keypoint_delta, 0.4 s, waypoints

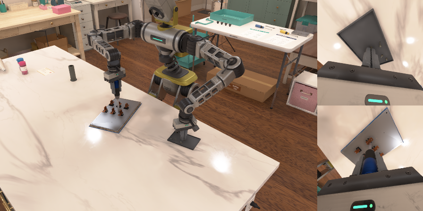R -233 747 1306, 1 100 -1, -71 0 -70, 31. L 125 907 1095, -3 99 10, -95 0 -30, 2. Base. Camera 1683, 0 54 84, 100 0 0

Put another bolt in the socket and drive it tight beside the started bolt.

R501498502478501478522501522 L500501500504500501496500499 B500500500
